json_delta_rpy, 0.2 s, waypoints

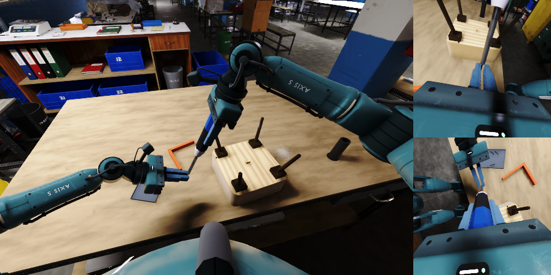R 448 12 288, -9 36 -93, 98 18 -3, 31. L 428 86 130, 23 -87 -43, -97 -26 0, 8. Base. Head 2 43. Camera 112 3 598, 73 3 -68, 4 -100 0

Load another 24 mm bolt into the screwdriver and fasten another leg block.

{"right": {"position": {"x": -0.6, "y": 0.2, "z": 0.5}, "rotation": {"roll": 0.1, "pitch": 0.2, "yaw": 0.1}, "grip": 0.00}, "left": {"position": {"x": 0.0, "y": 1.5, "z": 0.2}, "rotation": {"roll": -0.1, "pitch": -0.1, "yaw": 0.0}, "grip": 0.08}, "base": {"forward": 0.0, "left": -0.1, "turn_left": 0.0}, "head": {"pan": 0.2, "tilt": 0.0}}
